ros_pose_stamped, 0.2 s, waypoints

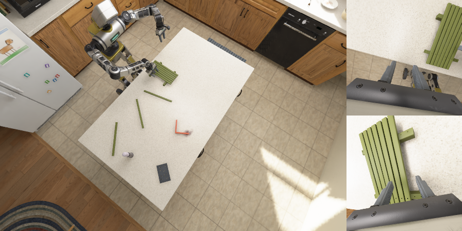R 488 37 70, 25 28 -93, -4 -95 -30, 60. L 384 329 211, 17 0 -99, 0 -100 0, 44. Base. Camera 1067 -610 1364, -13 27 -95, 84 54 4
right_pose: {position: {x: 0.4877, y: 0.0372, z: 0.0695}, orientation: {x: -0.981, y: 0.037, z: -0.124, w: 0.146}}
right_gripper: {position: 0.0596}
left_pose: {position: {x: 0.3837, y: 0.3287, z: 0.2114}, orientation: {x: 0.996, y: 0.001, z: 0.086, w: 0.000}}
left_gripper: {position: 0.0436}
base: {forward: 0.0000, left: 0.0000, turn_left: 0.000}

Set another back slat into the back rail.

right_pose: {position: {x: 0.4803, y: 0.0423, z: 0.0827}, orientation: {x: -0.983, y: 0.034, z: -0.166, w: 0.068}}
left_pose: {position: {x: 0.3838, y: 0.3290, z: 0.2112}, orientation: {x: 0.996, y: 0.001, z: 0.086, w: 0.000}}
